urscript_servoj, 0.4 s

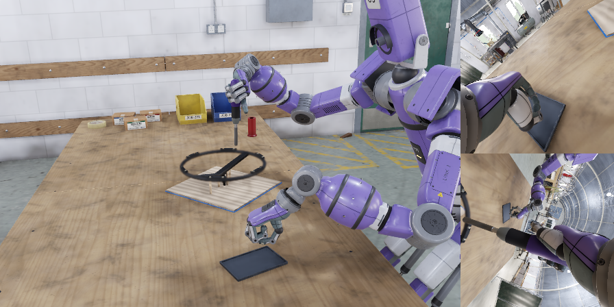R joints 81 48 -12 93 107 -74 -115, 604 -222 339, 85 39 -34, -42 91 -1, 0, tips 65 96 78, 21 42 88, 5 35 79, -11 30 68. L joints 60 34 -26 104 33 -74 16, 578 182 37, 5 0 -100, -96 27 -5, 0, tips 18 -40 106, 19 -52 108, 7 -45 63, -10 -43 56. Torso joints 358. Base. Camera 814 1195 646, -15 -93 -32, -98 17 -4
servoj([1.4132, 0.8302, -0.2039, 1.6157, 1.8682, -1.2925, -1.9998]) # right
rq_move(255) # right
set_thumb([0.065, 0.096, 0.078]) # right
set_index([0.021, 0.042, 0.088]) # right
set_middle([0.005, 0.035, 0.079]) # right
set_ring([-0.011, 0.030, 0.068]) # right
servoj([1.0413, 0.5858, -0.4596, 1.8122, 0.5747, -1.2892, 0.2706]) # left
rq_move(255) # left
set_thumb([0.018, -0.040, 0.106]) # left
set_index([0.019, -0.052, 0.108]) # left
set_middle([0.007, -0.045, 0.063]) # left
set_ring([-0.010, -0.043, 0.056]) # left
set_torso([0.358])
set_base([0.000, 0.000, 0.0000])

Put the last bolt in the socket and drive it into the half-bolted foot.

servoj([1.4180, 0.8313, -0.2071, 1.6150, 1.8675, -1.2959, -1.9940]) # right
set_thumb([0.064, 0.096, 0.080]) # right
set_index([0.021, 0.041, 0.080]) # right
set_middle([0.005, 0.037, 0.070]) # right
set_ring([-0.011, 0.032, 0.062]) # right
servoj([0.9872, 0.6806, -0.4958, 1.8909, 0.7642, -0.9100, -0.1364]) # left
set_thumb([0.019, -0.051, 0.100]) # left
set_index([0.021, -0.040, 0.099]) # left
set_middle([0.007, -0.044, 0.063]) # left
